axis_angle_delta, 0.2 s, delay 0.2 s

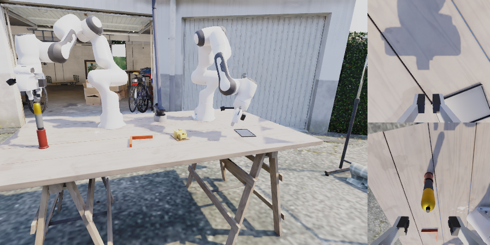R 351 -710 271, 1 0 -100, -99 16 -1, 60. L 485 344 85, -17 -25 -95, -82 57 0, 11. Camera 1570 -379 448, -90 33 -28, 34 94 2

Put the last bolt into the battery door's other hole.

right position: 0.0 0.0 0.0; rotation: -0.46 0.83 0.31 0.1
left position: 1.4 8.2 -1.5; rotation: 0.40 -0.13 0.91 34.5
